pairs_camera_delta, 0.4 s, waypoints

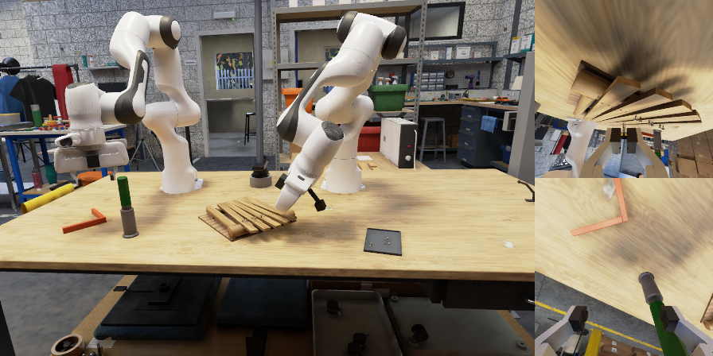R -528 2 1038, 4 97 26, 88 -15 45, 80. L 51 78 1033, -43 73 53, -34 41 -84, 6. Camera 436, -4 -96 -26

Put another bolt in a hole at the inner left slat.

R: position x=+0 y=+0 z=+0 rotation rx=-0.3 ry=+0.3 rz=-0.3 | L: position x=-30 y=-6 z=+10 rotation rx=-5.5 ry=+15.4 rz=+9.3 grip=-6
